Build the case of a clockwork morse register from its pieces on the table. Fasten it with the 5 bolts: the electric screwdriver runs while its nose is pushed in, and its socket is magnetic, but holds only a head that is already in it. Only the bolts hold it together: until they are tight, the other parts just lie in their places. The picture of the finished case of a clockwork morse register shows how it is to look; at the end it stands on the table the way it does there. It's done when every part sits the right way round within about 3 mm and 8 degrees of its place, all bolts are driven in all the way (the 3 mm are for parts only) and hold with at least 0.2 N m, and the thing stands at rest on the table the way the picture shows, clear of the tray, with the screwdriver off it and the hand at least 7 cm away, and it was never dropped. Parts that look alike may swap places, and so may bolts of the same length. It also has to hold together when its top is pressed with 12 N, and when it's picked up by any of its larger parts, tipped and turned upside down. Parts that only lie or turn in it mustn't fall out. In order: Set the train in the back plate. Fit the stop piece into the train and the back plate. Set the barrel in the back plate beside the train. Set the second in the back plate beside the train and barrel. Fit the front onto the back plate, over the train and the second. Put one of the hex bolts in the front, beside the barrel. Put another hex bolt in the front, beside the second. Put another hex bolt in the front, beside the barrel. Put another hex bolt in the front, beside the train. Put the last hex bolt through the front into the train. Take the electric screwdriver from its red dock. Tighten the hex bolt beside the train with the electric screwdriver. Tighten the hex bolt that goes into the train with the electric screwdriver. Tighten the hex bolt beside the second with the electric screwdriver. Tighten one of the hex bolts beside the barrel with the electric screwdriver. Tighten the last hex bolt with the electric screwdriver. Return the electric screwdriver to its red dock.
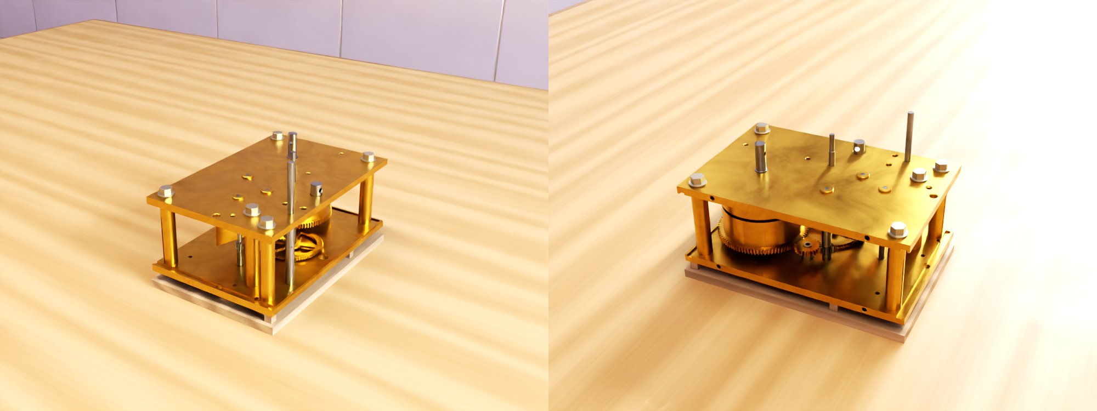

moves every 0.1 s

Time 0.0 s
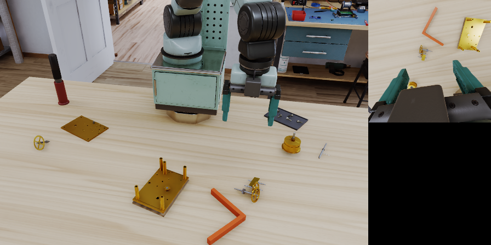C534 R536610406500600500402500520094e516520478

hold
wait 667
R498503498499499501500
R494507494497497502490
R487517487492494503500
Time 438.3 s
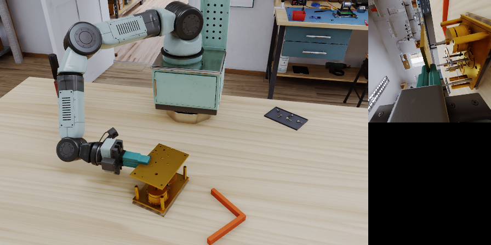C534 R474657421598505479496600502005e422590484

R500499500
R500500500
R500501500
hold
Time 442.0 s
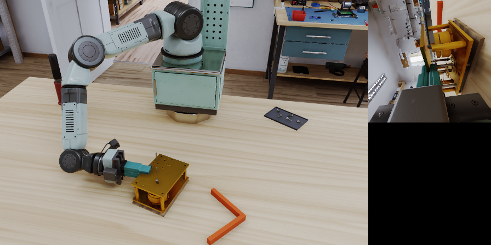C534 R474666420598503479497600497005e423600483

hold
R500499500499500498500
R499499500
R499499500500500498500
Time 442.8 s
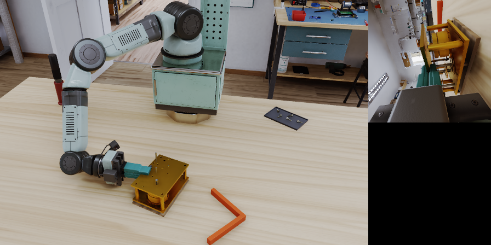C534 R474667420598500479499600497005e424602483

R500499500501500498500
R500500500501500497500
R500500500501500497500
R500500500501500498500
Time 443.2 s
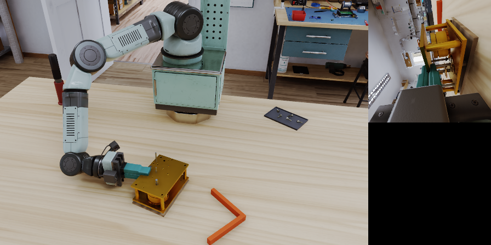C534 R474667420598499479501600498005e424603483

hold
R500500500
R500500500
hold
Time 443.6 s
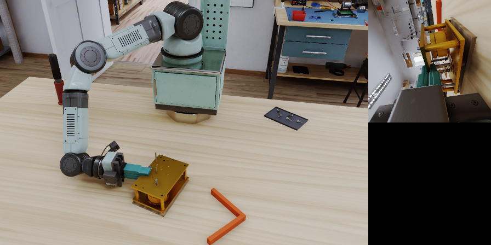C534 R474667420598499479501600500005e424604483

R500499500
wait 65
R500500500500500500515
R500500500500500500506
hold
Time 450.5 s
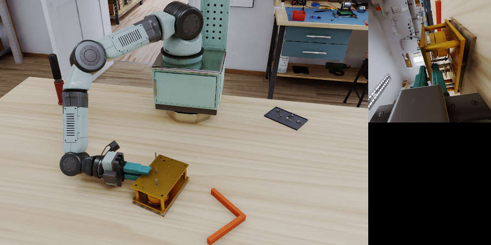C534 R474667420598500479500600500019e424603483

hold
hold
R497500501
R492500503
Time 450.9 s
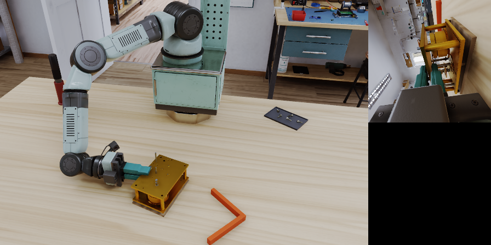C534 R473667421598499479501600500011e424604483

R484500504
R479500505
R484500504
R491500502
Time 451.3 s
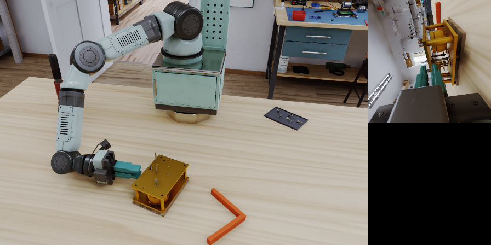C534 R466667422598499479501600499011e423605485

R496501501
hold
R500500500
hold
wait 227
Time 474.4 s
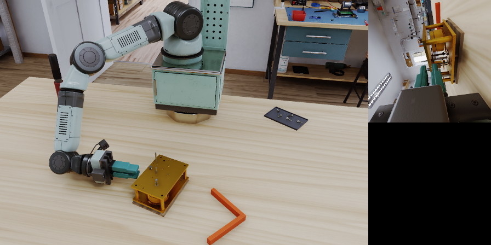C534 R465667423598499479501600500011e423605485

R500497500
R500492500
R501482500
R501470500
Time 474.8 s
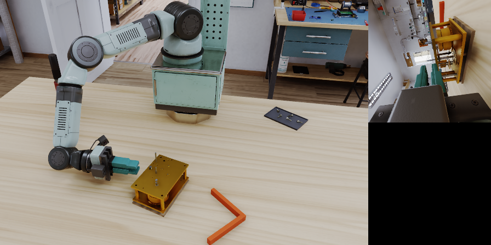C534 R465661423598499479501600500011e422601485

R505463501501499502500
R515462502502498505500
R528467505503497507500
R539474508505496510500
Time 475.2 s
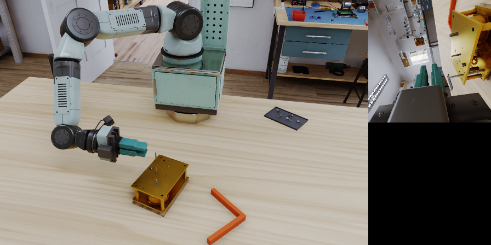C534 R475646424598508482492600504011e421581486

R546486511506496512500
R548499514506495512500
R548507516506494512500
R548511517506494513500
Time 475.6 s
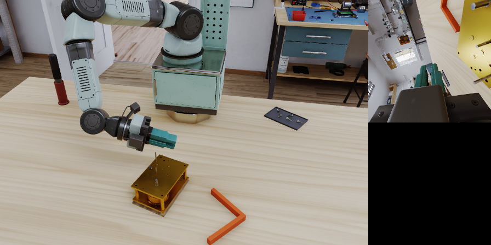C534 R496646431596528491473596511011e428564482

R548512519507495513500
R546511520507495512500
R546510522507494512500
R545509524506494512500
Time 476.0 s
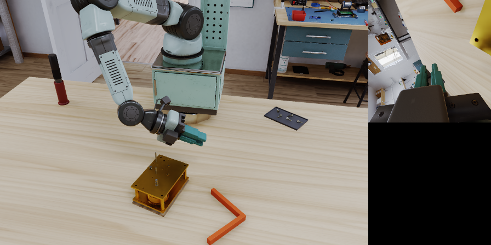C534 R516651440589545503455588518011e439555474

R544509525506495512500
R545510527507494512500
R542510527507494511500
R541510528507494511500
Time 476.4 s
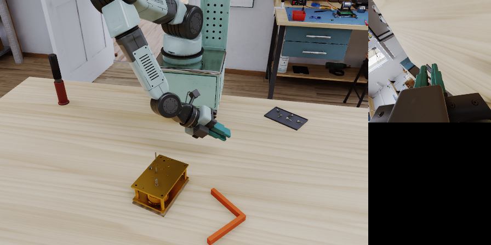C534 R536655452579559516439576521011e454550466

R540510530507494511507
R539509531507494511500
R539508533507494511500
R538508535508494511500
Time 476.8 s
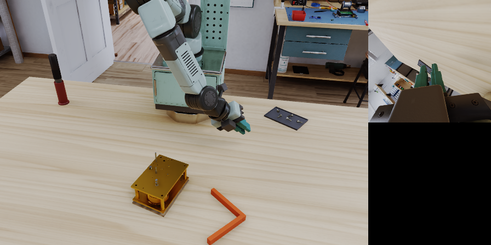C534 R553659466566569530425562523011e475547458

R536508535508494511500
R535508537508494511500
R533508537508494510500
R533509539508494510500
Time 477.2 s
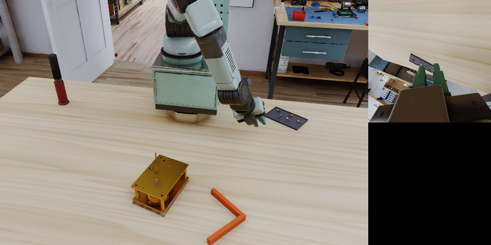C534 R568663483551574544414546522018e501545455

R532509540508493511500
R531508540508493511500
R529508540509494510500
R528509542509494510500
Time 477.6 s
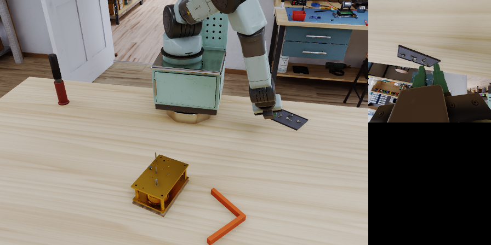C534 R582667501533574558406528518018e530547461

R527510543509493510500e558512525
R526509544509493510500
R524508545510494510500
R524508547510493511500
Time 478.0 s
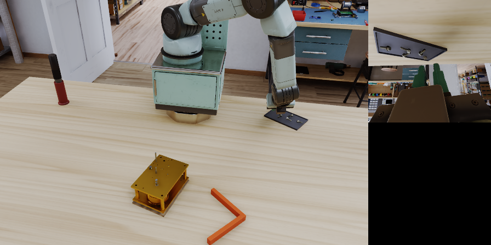C534 R593671521515569571401510511018e554553472

R519509540509494509500
R513512531507496506500
R508513519504498504500
R504511508502499502500
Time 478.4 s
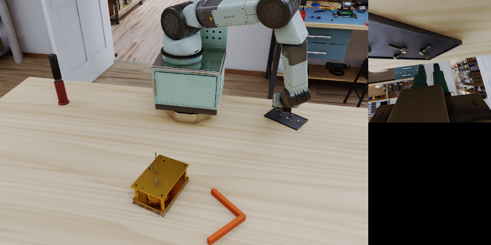C534 R598676533504563578400500505018e566563480

R501508502
hold
hold
hold
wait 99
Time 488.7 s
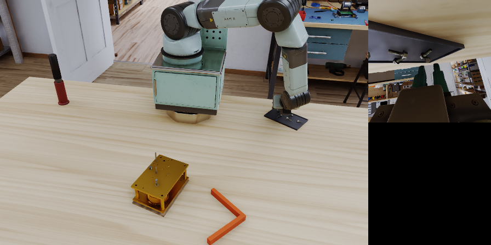C534 R598677533504563578400500505018e567565480

R500501499500499500500
R500502499500498500500
R500503499500498500500
R501504499
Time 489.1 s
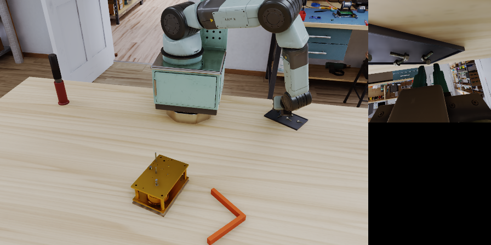C534 R598678532502563578400500503018e567566480

R500504500
R500504501
R500504500
hold
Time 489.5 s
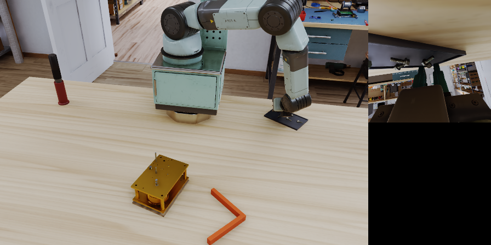C534 R598680532502562578400500503018e568567480

R501502499
R501502499
R500503500
hold
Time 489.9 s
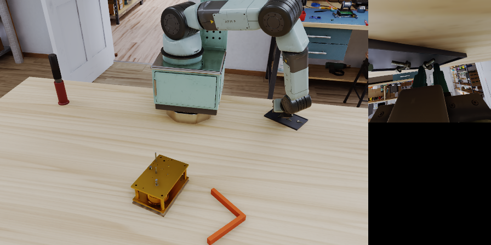C534 R598681532502562578400500503018e568568480

R500502500
R500500500
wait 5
R500500500500500500482
hold
hold
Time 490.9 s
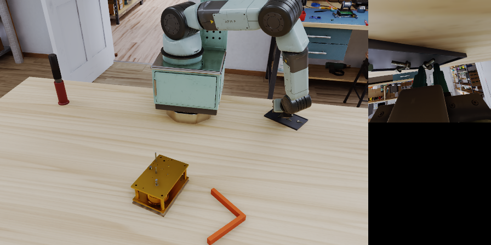C534 R598681532502563578400500503013e568568480

hold
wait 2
R500499500
R500496500
R500493500
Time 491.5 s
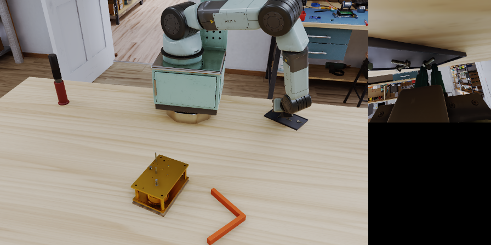C534 R598680532502563578400500503011e568568480

R500490500
R500488501
R500489501
R500491500
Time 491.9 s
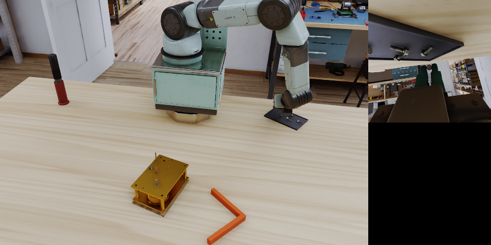C534 R598676532502563578400500503011e567563481

R500494500
hold
R500499500
hold
hold
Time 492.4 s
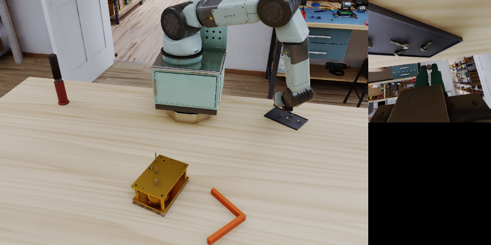C534 R598674532502563578400500503011e566562481

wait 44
R499497498500500499500
R498492494499499498500
R492491484497498496500
R485493471495496492500
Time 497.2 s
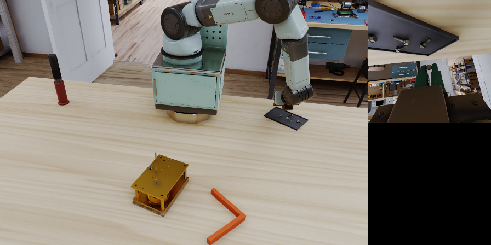C534 R598672530503563577400503502011e564558479

R480495463494493489500
R476495458492492488500
R474494457492492487500
R473494457492492487500
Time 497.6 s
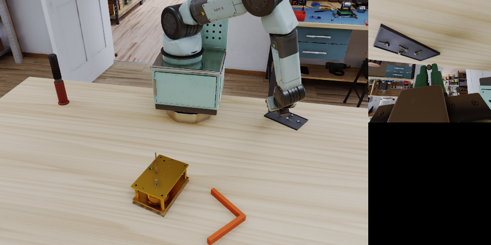C534 R587669511508571570403522489011e552551471

R472495458491492488500
R471496458491492489500
R471496458491491489500
R469495459492491489500
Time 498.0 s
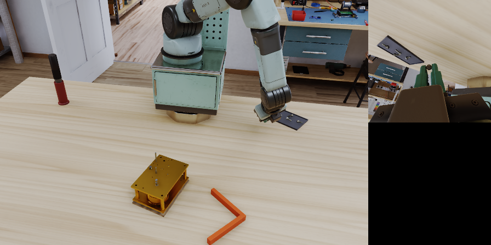C534 R574667492514578561411537473011e537545465

R469494461492492490500
R468493461491492490500e469488495
R466494460491491491500
R465496460491491491500
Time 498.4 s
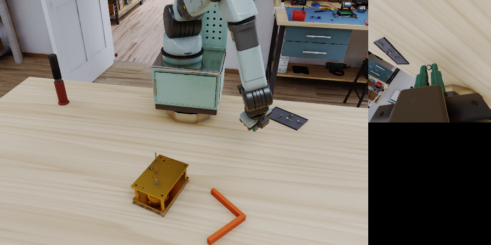C534 R559664474519583553422545457011e522540462

R465496462491491491500
R465496464491491491500
R464496466491491492500
R463496467490492492500
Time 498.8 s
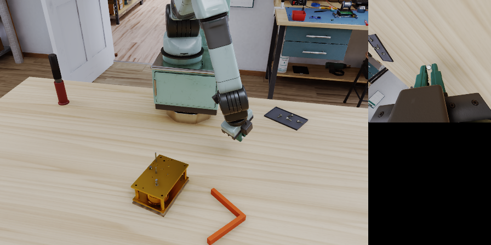C534 R543662458524587544436548440011e506538460

R462495468490492492500
R460495467490491492500
R460495468490490493500
R461495470490491494500
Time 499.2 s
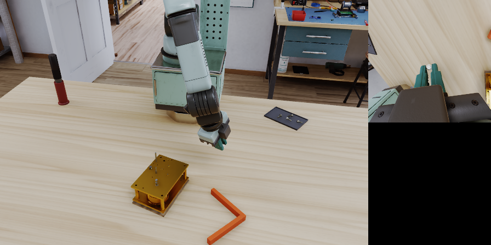C534 R526660444530589534452545425011e489537460

R460495470490491494500
R459495471490491493500
R459495474490491493500
R457495474489491494500
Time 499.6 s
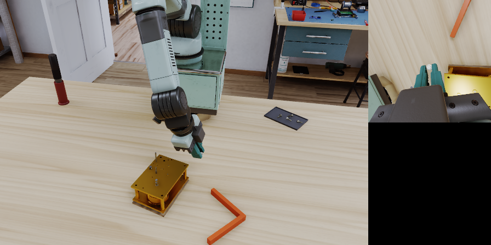C534 R508658431535590525467536413011e473539463

R457495475489491495500
R455495474489491495500
R455495476489491495500
R455495477489491495500
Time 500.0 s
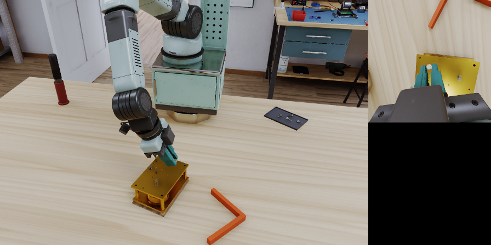C534 R489655420539591515483523404011e459543467

R452498477488491495500
R455503480489491495500e472520506
R461510484490492496500
R471518488492494498500
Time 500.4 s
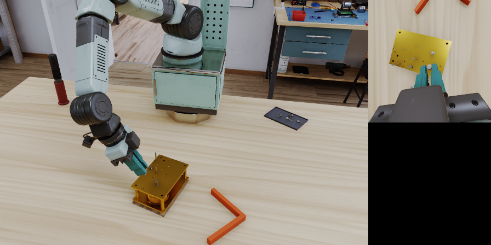C534 R469657411545589506498508400011e446552470

R484518493495497499500
R492513496
R497507498
hold
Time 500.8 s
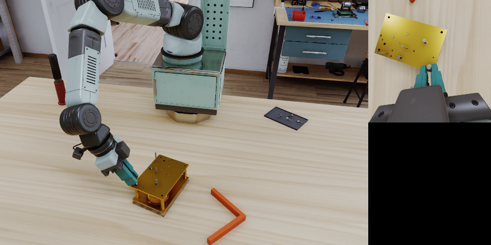C534 R464663409546589503501503400011e443558469

hold
hold
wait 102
R499501500
R499502500
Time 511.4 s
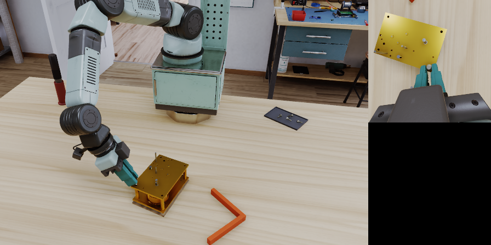C534 R464663409545589503500503400011e443558469

R499502500
R500502500
R500502500
R500503500
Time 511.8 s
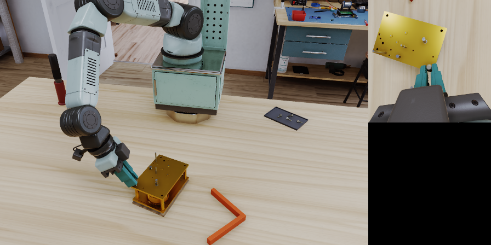C534 R464664408545589503500503400011e443559469

R500503501
R500503501
R500502500
R500503500
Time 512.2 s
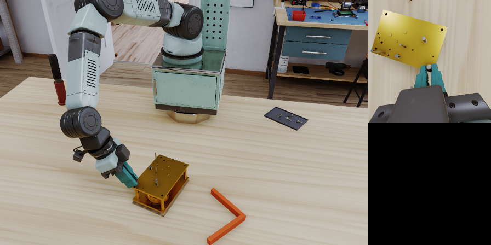C534 R464665409545589503500503400011e443559469

R500503501
R500502501
hold
R499501500501499500500
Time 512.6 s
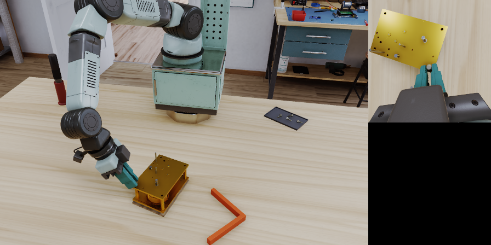C534 R464666409545589503500503400011e442560469

hold
hold
hold
hold
hold
hold
hold
hold
hold
hold
hold
R500500500
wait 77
R500500500500500500515
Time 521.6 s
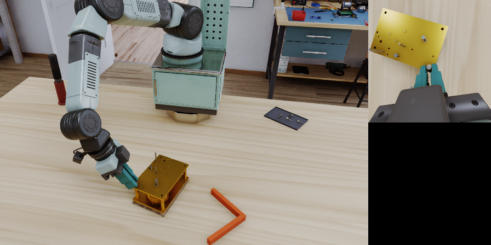C534 R464666409545589504501504400011e443560468

R500500500500500500505
hold
hold
hold
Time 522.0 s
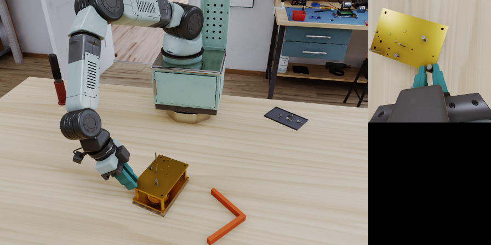C534 R464666409545589504501504400016e443560468

hold
hold
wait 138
R500498500
R500493501
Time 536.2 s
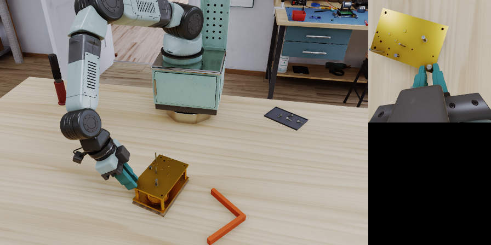C534 R464666409545589504501504400016e443560468

R501485501
R505474503500500501500
R512470506499500503500
R524478511499500506500
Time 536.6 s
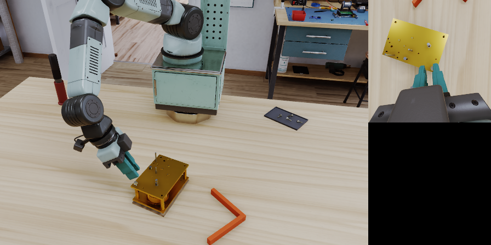C534 R466656410543590503501503400016e445551471

R535490517499499508500
R541500522499499510500
R543505525499499511500
R545507525498499511500
